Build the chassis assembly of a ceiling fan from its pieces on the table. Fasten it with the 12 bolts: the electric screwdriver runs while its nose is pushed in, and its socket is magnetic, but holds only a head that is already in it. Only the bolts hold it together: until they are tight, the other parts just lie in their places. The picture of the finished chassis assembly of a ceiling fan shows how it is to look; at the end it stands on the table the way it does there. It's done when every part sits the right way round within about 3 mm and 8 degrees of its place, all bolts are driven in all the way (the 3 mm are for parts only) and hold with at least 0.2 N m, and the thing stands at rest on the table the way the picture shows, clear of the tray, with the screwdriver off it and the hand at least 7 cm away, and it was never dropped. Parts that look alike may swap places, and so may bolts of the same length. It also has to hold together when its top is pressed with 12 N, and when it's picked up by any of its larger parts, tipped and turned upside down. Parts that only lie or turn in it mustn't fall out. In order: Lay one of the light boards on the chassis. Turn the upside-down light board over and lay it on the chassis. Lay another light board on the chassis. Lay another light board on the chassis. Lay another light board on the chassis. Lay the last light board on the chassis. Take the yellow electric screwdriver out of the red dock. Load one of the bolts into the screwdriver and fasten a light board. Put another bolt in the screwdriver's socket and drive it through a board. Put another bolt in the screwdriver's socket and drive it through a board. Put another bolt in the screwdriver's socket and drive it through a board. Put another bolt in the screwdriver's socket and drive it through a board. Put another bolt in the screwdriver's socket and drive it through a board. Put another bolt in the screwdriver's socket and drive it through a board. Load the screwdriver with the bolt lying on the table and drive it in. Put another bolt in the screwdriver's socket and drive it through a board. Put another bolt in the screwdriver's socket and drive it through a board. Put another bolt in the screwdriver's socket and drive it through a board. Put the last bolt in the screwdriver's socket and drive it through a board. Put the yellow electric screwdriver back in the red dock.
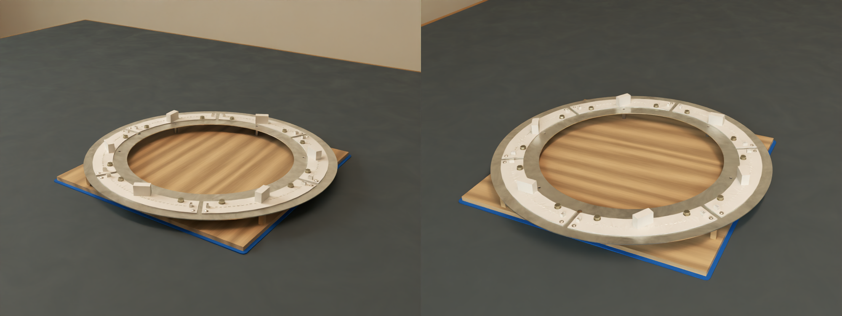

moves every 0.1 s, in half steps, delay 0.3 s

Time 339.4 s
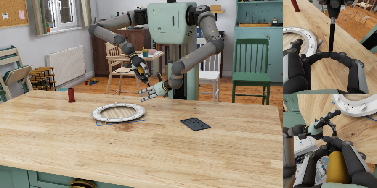C516 R503609708546565439463576553021t500497643i523493641m500536647r477491641e419545806 L512632696450548572582500558000t500509629i523422645m500495630r477422645e601562688

R496498499516528479500 L500494502475500483500
R494500499516530477500 L500494502479500484500e500480492
R495502497517534473500 L500494502484500490500
R494500499519536472500 L500494502491500496500
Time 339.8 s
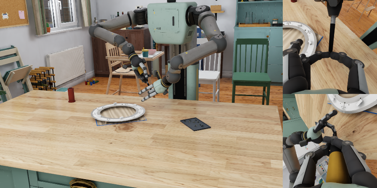C516 R503609708544565438485574566021t500497643i523493641m500536647r477491641e420547807 L512632696457566561582500558000t500509629i523422645m500495630r477422645e605560687

R494500500521536472500r500500499e502506499
R496502501522538470500
R494504500522540469500r500501500
R493504502522542469500
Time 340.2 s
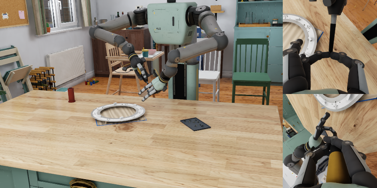C516 R501610707541565436517563576021t500497643i523493641m500536647r477491641e420550808 L512632695460573556582500558000t500509629i523422645m500495630r477422645e605557686

R495504503522540469500
R495504503520538470500
R497502503517532475500
R499500504510520486500
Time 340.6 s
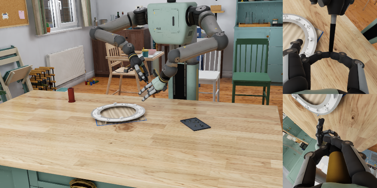C516 R500611707538566436549544575021t500497643i523493641m500536647r477491640e421552808 L512632695460572556582500558000t500509629i523422645m500495630r477422645e605557686

R500498502e501494494
hold
hold
Rt500519488r500501501
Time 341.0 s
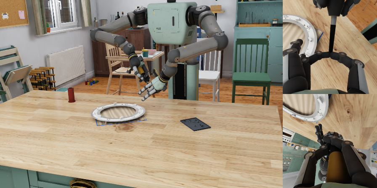C516 R499611707536567435568528567021t500497643i523493641m500536647r477491640e421554809 L512631695460572556582500558000t500509629i523422645m500495630r477422645e605557686

L501498502
hold
hold
hold
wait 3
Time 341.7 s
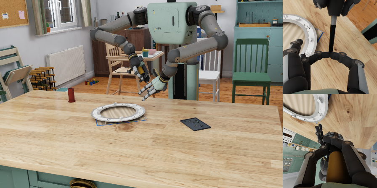C516 R499611707536567435568528567021t500497643i523493641m500536647r477492641e421553809 L512632695460572556582500558000t500509628i523422645m500495630r477422645e605557686

hold
Lm500507495
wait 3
Rr500499500
hold
hold
Lt500497499m500505497
Lt500499500m500502499
Lt500501500m500499500
hold
Lt500502500m500499500
Ri500499499 Lt500502500m500499500
Lt500504500m500496500
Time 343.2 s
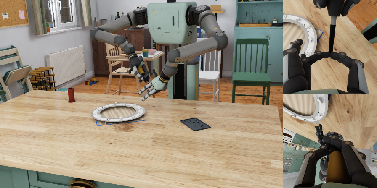C516 R499611707536567435568528567021t500497643i523493641m500536647r477491641e421553809 L512632695460572556582500558000t500509629i523422645m500494631r477422645e605557686

Lt500506500i500491495m500491500r500491495
Lt500505500i500484491r500483491
Lt500503500i500483490m500495500r500483490
Li500488492m500499500r500487492
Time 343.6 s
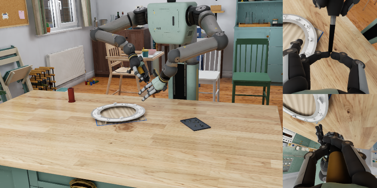C516 R499611707535567435568529567021t500497643i523492640m500536647r477491641e421553808 L512632695460572556582500558005t500513629i523421644m500490631r477421644e605557686

Li500491493r500491493
Li500493495r500493494
R499494506 Li500494495
R496490509 Lr500496496
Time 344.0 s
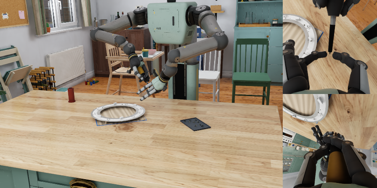C516 R499611707535567435568529567021t500497643i523492640m500536647r477491641e421553809 L512632695460572556582500558012t500516628i523404634m500486631r477402633e605557686

R493482513 Lr500496496
R492480516
R492484515
R495490511
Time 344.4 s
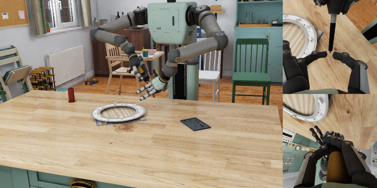C516 R498610708535567435568529567021t500497643i523492640m500536647r477491641e420552810 L512632695460572556582500558012t500516629i523398629m500486631r477401632e605557686

R499492506
Ri500500501
hold
hold
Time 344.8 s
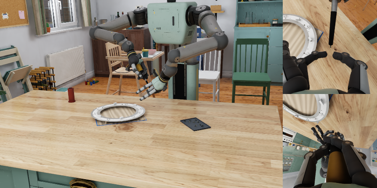C516 R497608710535567435568529567021t500497643i523492640m500536647r477491641e419551812 L512632695460572556582500558012t500516629i523398629m500486631r477401632e605557686

Ri500499499
hold
hold
hold
hold
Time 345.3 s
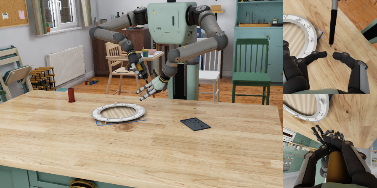C516 R497607710535567435568529567021t500497643i523493640m500536647r477491641e419551812 L512632695460572556582500558012t500516629i523398629m500486631r477401632e605557686

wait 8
Rr500499499
hold
hold
Rm500472493
Rr500501500
hold
hold
hold
hold
Rt500518489
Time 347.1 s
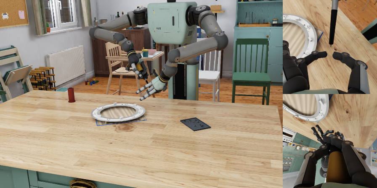C516 R497607710535567435568529567021t500497643i523493640m500536647r477491640e419551812 L512632695460572556582500558012t500516629i523398629m500486631r477401632e605557686

hold
hold
hold
Rr500500501
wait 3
Rr500500499
hold
L502500500
R500496502r500500501 L507508496
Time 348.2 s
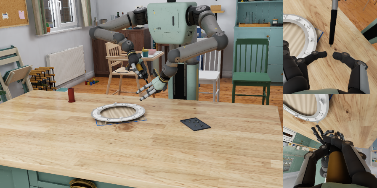C516 R497607710535567435568529567021t500497643i523493640m500536647r477491640e419551812 L512632695460572556582500558012t500516629i523398629m500486631r477401632e605557686

R498496501502498500500r500501501 L514514487499500498500
R496496499503498505500 L526520470497498495500
R497496495502496509500 L537522452494496492500
R499498487503494511500r500499500 L552520435490494489500
R496500483505494514500 L560514426487492486500
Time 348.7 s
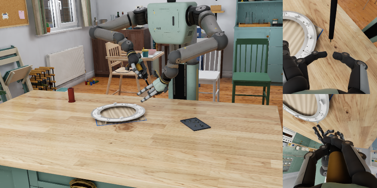C516 R496607710535569436567529568021t500497643i523493640m500536647r477492641e419550811 L516635690461574555581499558012t500516629i523398629m500486631r477401632e605557686

R496500476506492518500 L564508425484490482500e507466489
R495504472509488523500 L564502425482490481500
R496506466510486525500 L568502420482488481500e504466491
R498508460510486527500 L568502420484488482500
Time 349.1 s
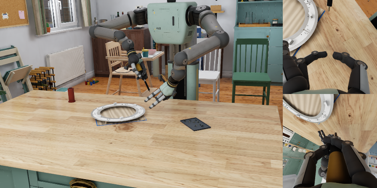C516 R495608706531574440560534572021t500497643i523493640m500536647r477491641e421547803 L527639676466582547578497563012t500516629i523398629m500486631r477401632e607552685

R497510454512484528500 L568500420482488483500
R497512454514482528500r500500499 L569502424482488483500
R498512452514480528500 L569502423482488483500
R497512454514482528500 L565504424482488483500
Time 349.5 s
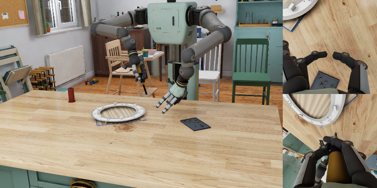C516 R494611697522583449545538581021t500497643i523493640m500536647r477491641e428541788 L542639658474591533571495570012t500516629i523398629m500486631r477401632e609546683

R496510458512482526500 L565502424480488482500
R497508462513484522500i500500501 L564502425481488485500
R498508468512486519500r500501501 L561508431483488487500
R499506473508488517500m500472492 L550514440485490488500
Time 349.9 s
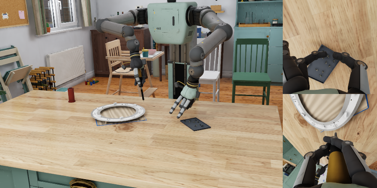C516 R494614687510591460524536590021t500497643i523493640m500536647r477491640e440535772 L557641640483597518564497577012t500516629i523398629m500486631r477401632e609544683

R497504479507490512500i500499499 L536522455488494491500
R498502483506492510500 L524526471491496494500
R496502491504494507500 L514522487
R499500496 L507514498
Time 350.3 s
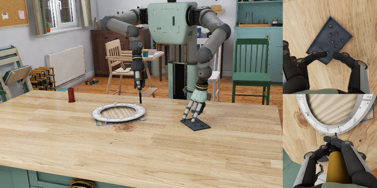C516 R493617679502595469511531595021t500497643i523493641m500536647r477492641e450531763 L569645625490599507558500582012t500516629i523398629m500486631r477401632e605544683

L501506502
R500496502500500500500
hold
hold
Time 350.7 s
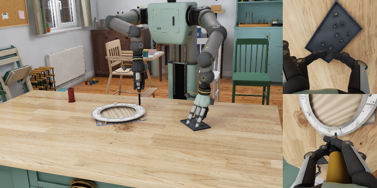C516 R493617678501595470508530595021t500497643i523493641m500536647r477492641e454531760 L570649623491599506557500582012t500516629i523398629m500486631r477401632e602547683

hold
Rr500499500
hold
hold
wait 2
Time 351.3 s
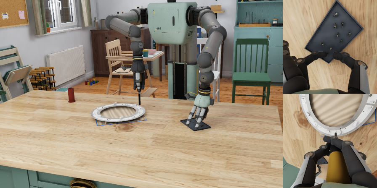C516 R493617678501595470508530595021t500497643i523493641m500536647r477491641e454531760 L570649623491599506557501582012t500516629i523398629m500486631r477401632e602547683

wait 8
Rr500500499
hold
hold
hold
Rr500501501
hold
hold
hold
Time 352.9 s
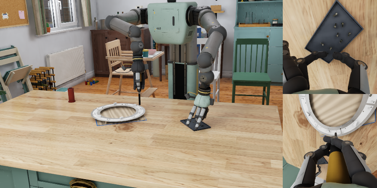C516 R493617678501595470508530595021t500497643i523493641m500536647r477492641e454531760 L570649623491599506557501582012t500516629i523398629m500486631r477401632e602547683

Rr500499500
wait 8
Rt500518490
hold
hold
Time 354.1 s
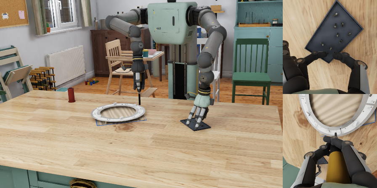C516 R493617678501595470508530595021t500497643i523493641m500536647r477491641e454531760 L570649623491599506557501582012t500516629i523398629m500486631r477401632e602547683

Rt500518489
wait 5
L500498506
R499500504 L500502506
R500504502 L500508506
R500512502 L500514506
R500518500 L500520506
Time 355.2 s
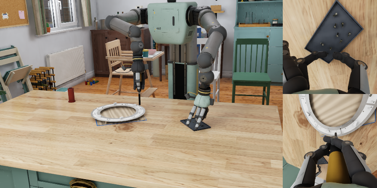C516 R493618678501595470508530595021t500497643i523493641m500536647r477491641e454531760 L570649623491599506557501582012t500516629i523398629m500486631r477401632e601547683

R498518501 L501518504
R500512502 L501514504
R500506502 L500508506
R501504502 L500504506m500501500r500496497
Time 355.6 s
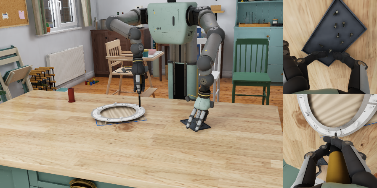C516 R492622677500595470508530595021t500497643i523493641m500536647r477491641e455533760 L570654623491599506557500582012t500516629i523398629m500486631r477401632e598550683

R501502502 Lt500496500m500504500
R500502502 Lm500505500
R497500503r500499499
R498500508 L500500506t500496501m500504501
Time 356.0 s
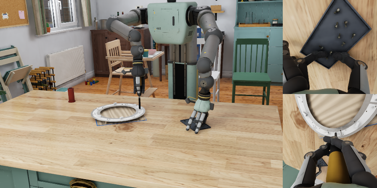C516 R493623677501595470508530595021t500497643i523493641m500536647r477491641e455534760 L570655623491599505557501582011t500515628i523398629m500487630r477399631e597551684

R498500508 Lm500504501
R500500508 Lt500496500m500505500
R500498506r500501500 Lt500496500
R500498508
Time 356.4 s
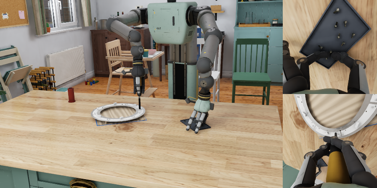C516 R492624678501595470508530595021t500497643i523493641m500536647r477491640e455534760 L570655623491599506557500582000t500511629i523398629m500493630r477398629e596551684

R498498501506500501500 Lt500501500m500501500
R496498491515500500500 L500498508t500500499i500500501m500503498r500501501
R500498484519500499500 L500496506t500498498i500502502m500506496r500505504
R502498484520500501500 L500492506t500497498i500506505m500507496r500506505
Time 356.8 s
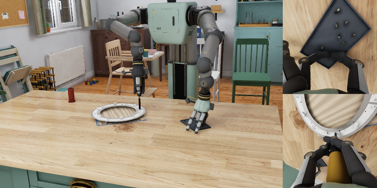C516 R492624678500596471508529595021t500497643i523493641m500536647r477491640e455534760 L570655623491599505557501582000t500509629i523398629m500494630r477398629e597551684

R500502485520500501500 L500482506i500506505r500506505
R500500485518500501500 L500472508t500496498i500506505r500506505
R501496490513500499500e589496473 L500468506i500506505r500506505
L499472506i500507505r500507505e505482495
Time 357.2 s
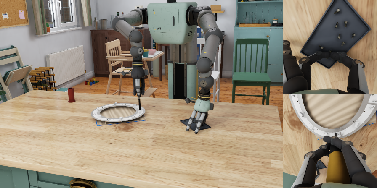C516 R492625674501599485508515599021t500497643i523493641m500536647r477491640e470533753 L570654623491599505557500582000t500510628i523402633m500495630r477403634e598550683

L500482506i500507504
R497496505 Li500507504
Rr500501501 Li500507504r500503502
Li500507504r500504502
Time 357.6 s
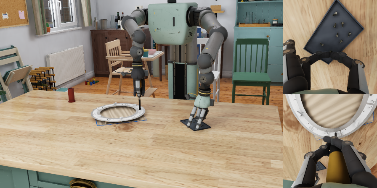C516 R492624672502600491508509599021t500497643i523493641m500536647r477491640e480532749 L570649623491599505557501582000t500510628i523411639m500495630r477411640e602546683

Li500507504
Li500507503
R500498506 Lr500504502
R500504506 Lr500504502
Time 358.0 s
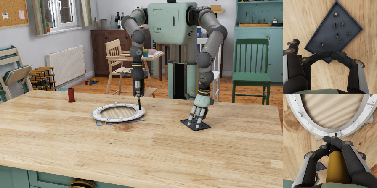C516 R492625672502600491508509599021t500497643i523493641m500536647r477492641e480532749 L570649623491599506557500582000t500510628i523417643m500495630r477415642e602546683

R500508506 Lr500504502
R500510506 Lr500503501
R500510506 Lr500503501
Rr500499500 Lr500503501
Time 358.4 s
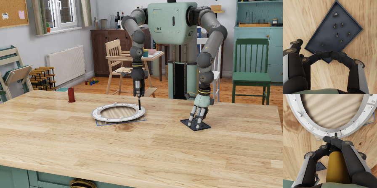C516 R492625672501600491508509599021t500497643i523492641m500536647r477492641e481532749 L570649623491599505557501582000t500510628i523422645m500495630r477419644e602546683

R500506508
R498508508
hold
hold
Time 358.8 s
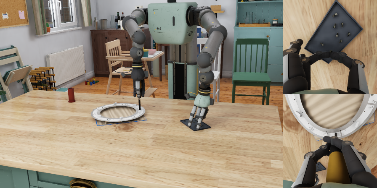C516 R492626672501600491508509599021t500497643i523492641m500536647r477491641e481533749 L570649623491599505557501582000t500510628i523422645m500495630r477422645e602546683

R499508506
hold
hold
R501508504
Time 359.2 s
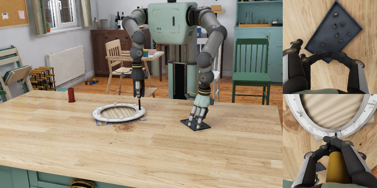C516 R492626672501600491508509599021t500497643i523492641m500536647r477491641e481533749 L570649623491599505557501582000t500510628i523422645m500495630r477422645e602546683

R500508506
hold
R500508508500500500500
R498508508502500500500
